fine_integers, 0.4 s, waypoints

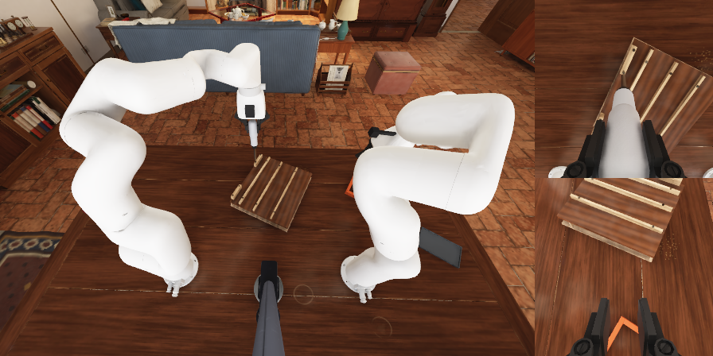R 415 -348 251, 0 64 -77, 100 1 0, 26. L 534 77 290, 0 0 -100, 0 -100 0, 34. Camera -87 2 799, 59 2 -81, 3 -100 0
41544,-34797,25054,-18105,-18224,-6640,2621,53444,7692,28990,31372,8,-23,3380

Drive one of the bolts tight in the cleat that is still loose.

41539,-34805,25058,-18106,-18222,-6641,2622,53748,7701,28295,31370,14,-18,0
